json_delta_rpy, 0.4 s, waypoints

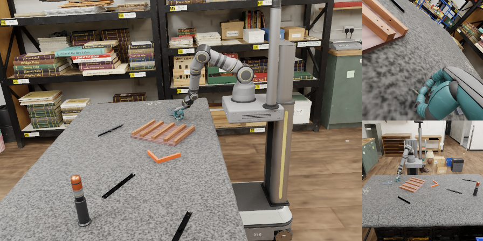R 461 -172 -3, 6 9 -99, 84 -54 0, 0, tips 14 33 90, 16 44 91, 6 37 58. Base. Camera 408 1757 743, 2 -93 -36, -100 0 -6

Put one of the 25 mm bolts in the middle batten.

{"arm": {"position": {"x": -0.1, "y": 0.4, "z": 5.9}, "thumb": {"thumb_x": -0.1, "thumb_y": 0.0, "thumb_z": 0.4}, "index": {"index_x": -0.1, "index_y": -1.0, "index_z": -0.5}, "middle": {"middle_x": -0.1, "middle_y": 0.0, "middle_z": 0.7}}, "base": {"forward": -0.1, "left": -0.6, "turn_left": 0.0}}
